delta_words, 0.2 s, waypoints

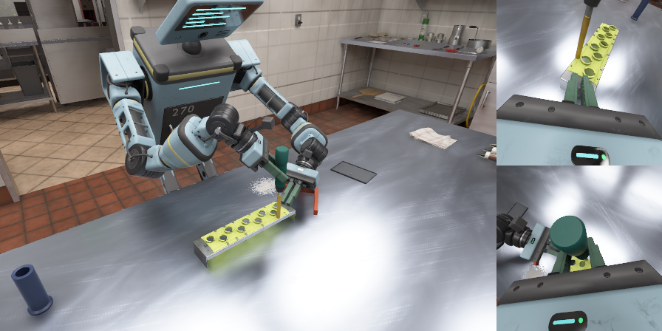R 90 408 675, 73 68 -4, -6 0 -100, 29. L 119 545 739, -49 46 -74, -83 0 55, 8. Base. Camera 601, 0 49 87, 100 0 0

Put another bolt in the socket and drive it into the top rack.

R up 25 tipaway 0 close 29 L down 4 tipaway 1 open 1 B500500500
